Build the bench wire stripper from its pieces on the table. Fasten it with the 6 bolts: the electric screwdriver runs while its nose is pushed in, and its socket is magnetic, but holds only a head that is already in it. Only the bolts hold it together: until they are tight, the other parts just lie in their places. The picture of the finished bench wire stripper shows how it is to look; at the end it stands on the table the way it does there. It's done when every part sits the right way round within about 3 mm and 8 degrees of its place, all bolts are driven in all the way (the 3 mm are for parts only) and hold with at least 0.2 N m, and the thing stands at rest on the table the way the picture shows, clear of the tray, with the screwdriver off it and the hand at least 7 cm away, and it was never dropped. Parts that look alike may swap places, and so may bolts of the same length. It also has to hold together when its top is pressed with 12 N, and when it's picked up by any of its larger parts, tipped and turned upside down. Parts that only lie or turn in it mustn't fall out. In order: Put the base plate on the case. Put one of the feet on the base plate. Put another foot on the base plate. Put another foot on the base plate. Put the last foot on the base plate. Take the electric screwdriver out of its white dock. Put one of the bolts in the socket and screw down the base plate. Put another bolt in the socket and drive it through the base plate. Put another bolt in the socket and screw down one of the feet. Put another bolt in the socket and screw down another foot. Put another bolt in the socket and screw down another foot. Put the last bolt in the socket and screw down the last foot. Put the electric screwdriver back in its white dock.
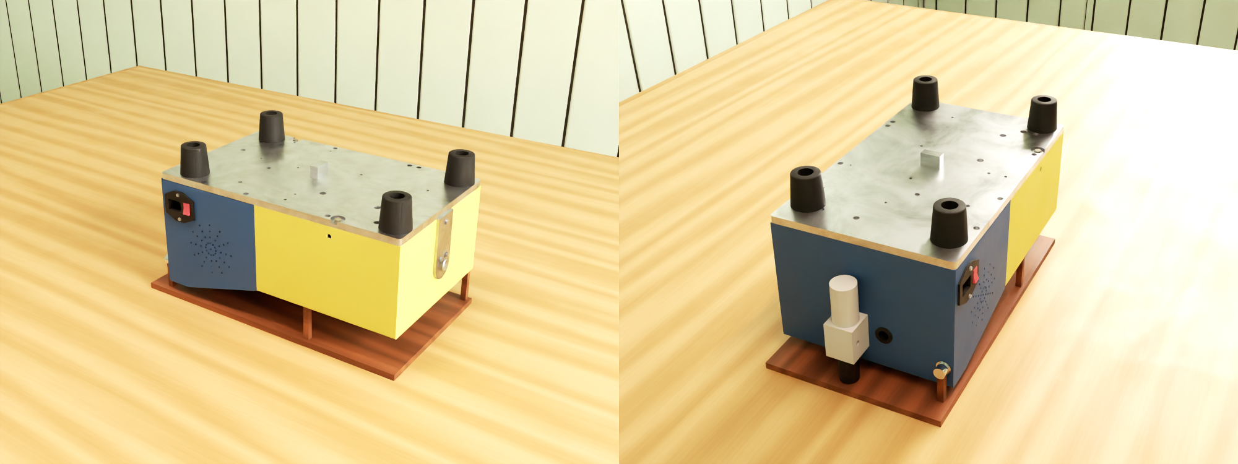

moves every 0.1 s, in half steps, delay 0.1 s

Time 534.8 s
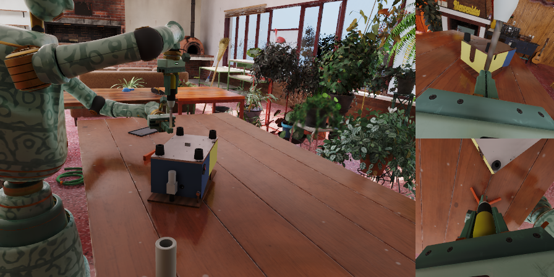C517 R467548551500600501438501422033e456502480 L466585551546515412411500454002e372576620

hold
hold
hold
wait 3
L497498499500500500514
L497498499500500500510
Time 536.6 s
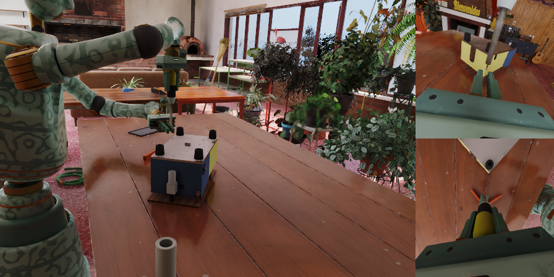C517 R467544551500600501429500430033e455500480 L466585551546515412411500454011e372576620

hold
hold
hold
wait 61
R506494495500496500500 L496500505
R515490485500492500500 L493502508499498503505
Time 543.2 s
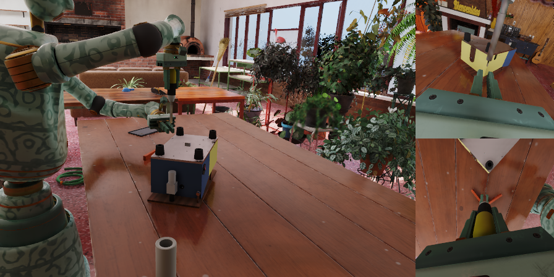C517 R467543551500600501429500429033e455499480 L466585551546515412411500454011e372576620

R533486472500484500500 L490504516497498513500
R549482459500476500500 L487506523496496522497
R565478448500468500500 L483508529495494534500
R575474441499464498500 L479510533495490543500
R580472436499462498500 L478508536494488550500
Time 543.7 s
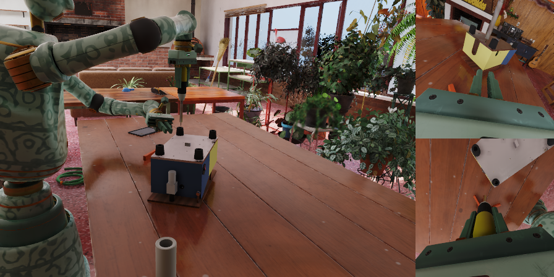C517 R480539541499600501445500416033e455497475 L463587557546521414415481450013e369574624

R580472436499462498500 L478508536492486554500
R579474439499462498500 L480508535493484556500
R576476443499464498500 L479510533495484555500
R565484448500468500500 L480508535494482553500
R554496456500474500500 L480508535494478553500
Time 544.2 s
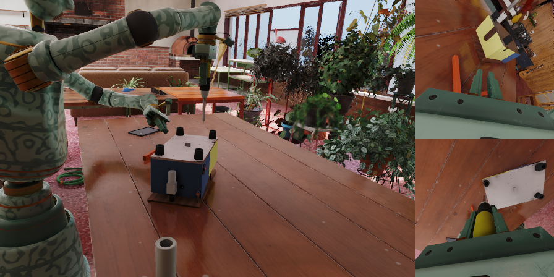C517 R501533526500600500476500403033e453492472 L458590567543538418442442443013e366566634

R536506470499482498500 L480508535495476552500
R519512485499490498500 L480508535494476550500
R506508495 L478508536494474550500
R499504498 L478510536496472549500
R497500499 L478508536498470548500
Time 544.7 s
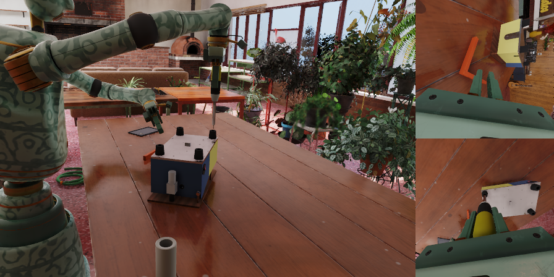C517 R508536520500600500487500401033e454494473 L453592576540553425488422438013e363558641

L480508535497470547500
R498498501500498500500 L480508535497468547500
L480508535497466547500
L478508536499464546500
L478508536500464543500
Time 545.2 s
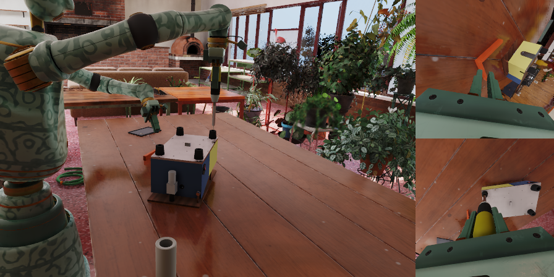C517 R508536520500600500488500401033e454494473 L448595586535567435539426445013e361552645

L478508536499462541500
L478506536499462541500
L478506536501460540500
L478508536502458539500
L478508536503456537500
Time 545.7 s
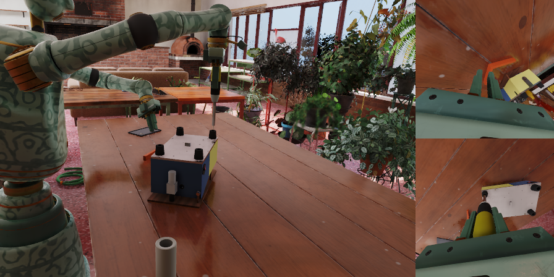C517 R508536520500600500488500401033e454494473 L443597595529579446579448467013e359547648

L479506538503456537500
L479506538504456534500
L479506538504454534500
L478506536505454531500
L478506536507454530500
